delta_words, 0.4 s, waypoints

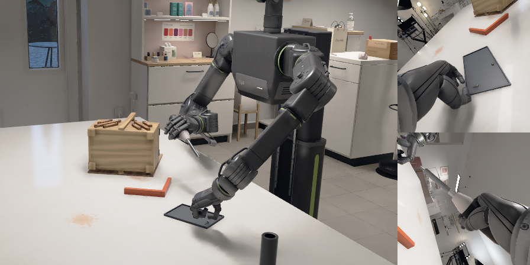R -72 449 1608, -76 45 -47, 0 -73 -69, 0, tips 13 39 102, 17 47 104, 4 28 97, -11 39 103, -24 40 91. L 42 597 1308, 5 97 22, 96 1 -28, 4, tips 14 -28 90, 15 -51 92, 5 -37 62, -8 -34 55, -18 -33 50. Base. Camera 622, 1 26 97, 100 -4 0

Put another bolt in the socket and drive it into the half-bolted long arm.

R left 24 up 75 away 19 tipaway 12 ccw 20 tipleft 21t499512495i500491497m500499499l500498500 L near 1 tipaway 0 close 1t500499500i500500500m500500500r500500500l500500499 B500500500
